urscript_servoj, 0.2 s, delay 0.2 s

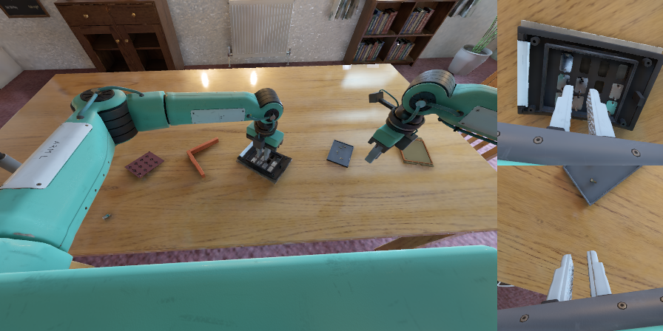R joints 93 77 -95 123 -90 88 13, 455 -388 133, 0 0 -100, 53 -85 0, 18. L joints 83 7 -96 87 -97 83 -137, 553 -79 41, 0 0 -100, -61 -79 0, 18. Torso joints 549. Base. Head -3 54. Camera 128 -6 570, 58 -3 -81, -5 -100 0
servoj([1.6252, 1.3487, -1.6500, 2.1393, -1.5713, 1.5388, 0.2345]) # right
rq_move(214) # right
servoj([1.4505, 0.1277, -1.6726, 1.5141, -1.6907, 1.4446, -2.3990]) # left
rq_move(214) # left
set_torso([0.549])
set_base([0.000, 0.000, 0.0000])
set_head([-0.0537, 0.9442])

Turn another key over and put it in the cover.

servoj([1.4987, 0.2504, -1.6323, 1.6796, -1.6554, 1.4989, -2.0926]) # left
rq_move(188) # left
